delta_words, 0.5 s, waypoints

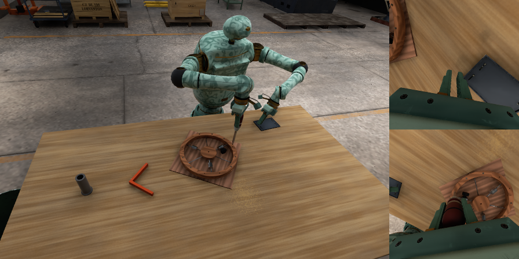R 262 662 809, 10 99 -5, -50 1 -87, 35. L 456 808 1001, -36 91 -20, 63 40 67, 13. Base. Camera 1631, 4 66 75, 100 -6 0

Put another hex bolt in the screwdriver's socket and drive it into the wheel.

R up 1 tipaway 0 close 10 L right 27 down 20 away 19 tipaway 4 cw 21 tipright 17
